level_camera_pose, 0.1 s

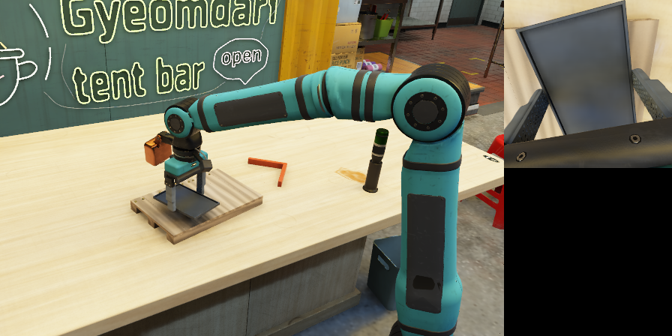R -127 648 1027, 0 100 1, -60 0 -80, 96. Base. Camera 725, 3 47 88, 100 -7 0
R468662507500600501440500420096 B500500500

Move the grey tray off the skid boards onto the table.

R461661496500600500440500420080
